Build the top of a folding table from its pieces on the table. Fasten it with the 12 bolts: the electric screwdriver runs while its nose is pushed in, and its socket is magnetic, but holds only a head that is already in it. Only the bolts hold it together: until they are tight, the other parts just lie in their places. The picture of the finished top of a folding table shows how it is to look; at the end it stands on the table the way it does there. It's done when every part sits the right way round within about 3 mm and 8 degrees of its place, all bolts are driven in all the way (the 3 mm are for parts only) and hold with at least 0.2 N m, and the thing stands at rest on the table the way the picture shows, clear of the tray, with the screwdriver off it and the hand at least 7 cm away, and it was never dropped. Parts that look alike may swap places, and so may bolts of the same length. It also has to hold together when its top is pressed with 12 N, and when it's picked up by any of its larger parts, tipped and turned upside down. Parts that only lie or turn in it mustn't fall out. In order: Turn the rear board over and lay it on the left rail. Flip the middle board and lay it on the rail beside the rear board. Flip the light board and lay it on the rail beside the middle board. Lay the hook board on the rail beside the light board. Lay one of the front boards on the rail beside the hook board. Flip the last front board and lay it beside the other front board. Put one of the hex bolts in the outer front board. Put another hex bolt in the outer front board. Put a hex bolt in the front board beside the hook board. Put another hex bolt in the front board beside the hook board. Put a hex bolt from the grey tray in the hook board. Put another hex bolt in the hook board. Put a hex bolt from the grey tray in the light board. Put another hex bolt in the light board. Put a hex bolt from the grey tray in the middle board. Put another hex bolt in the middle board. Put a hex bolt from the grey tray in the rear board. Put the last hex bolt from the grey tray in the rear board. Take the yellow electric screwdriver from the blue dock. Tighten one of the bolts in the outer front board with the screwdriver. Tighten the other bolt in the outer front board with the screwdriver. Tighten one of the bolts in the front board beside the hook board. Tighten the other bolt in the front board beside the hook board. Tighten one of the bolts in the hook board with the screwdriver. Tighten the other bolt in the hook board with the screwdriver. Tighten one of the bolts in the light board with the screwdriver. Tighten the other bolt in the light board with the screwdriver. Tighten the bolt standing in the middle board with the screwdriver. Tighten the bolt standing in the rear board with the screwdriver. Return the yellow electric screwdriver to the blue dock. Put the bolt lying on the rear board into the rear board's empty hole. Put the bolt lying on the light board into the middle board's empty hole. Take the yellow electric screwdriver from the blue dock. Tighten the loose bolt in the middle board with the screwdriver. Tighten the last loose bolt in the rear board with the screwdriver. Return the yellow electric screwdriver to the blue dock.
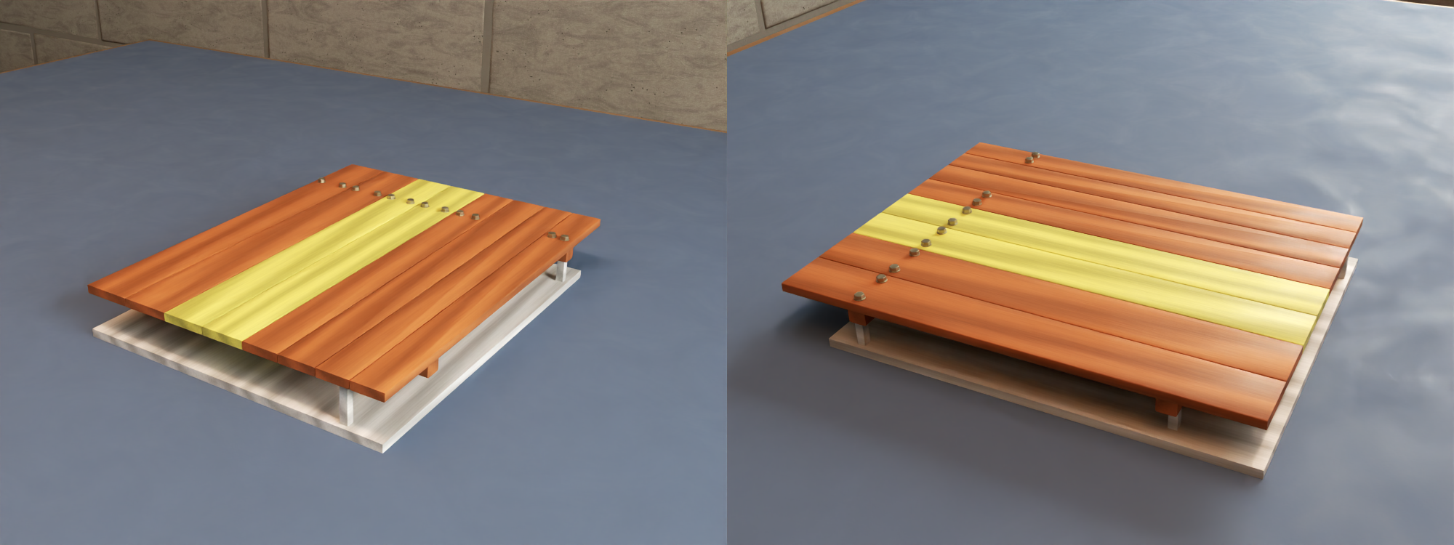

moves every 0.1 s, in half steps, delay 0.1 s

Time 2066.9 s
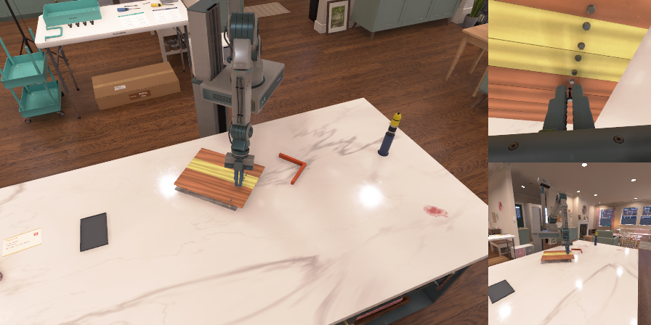C545 R490750468494594467599502486006e496611516

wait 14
R500506500
R500510500
R500508500
hold
hold
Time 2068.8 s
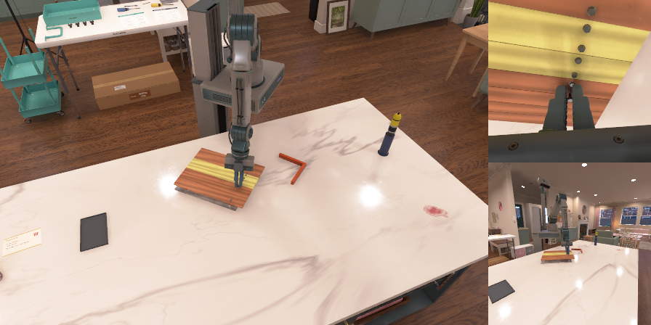C545 R490751468494594467599502486006e495612515

hold
hold
hold
hold
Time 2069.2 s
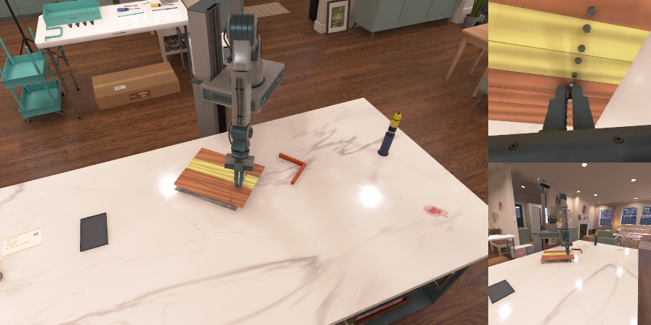C545 R490751468494594467599502486006e495612515

hold
hold
hold
hold
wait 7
